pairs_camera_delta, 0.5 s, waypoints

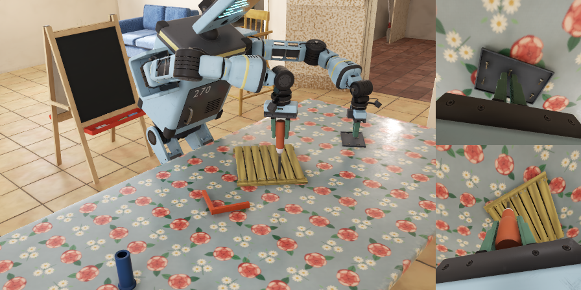R 220 -37 1512, 4 90 44, -97 -8 25, 34. L 606 -50 1888, 2 90 43, -9 43 -90, 8. Base. Camera 810, -4 -90 -43

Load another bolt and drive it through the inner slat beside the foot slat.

R: position x=+0 y=-1 z=+0 rotation rx=+0.1 ry=+0.1 rz=-0.1 grip=-34 | L: position x=-1 y=+2 z=+1 rotation rx=-0.1 ry=+0.2 rz=+0.0 grip=+1 | base forward=+0 left=+0 turn_left=+0.0
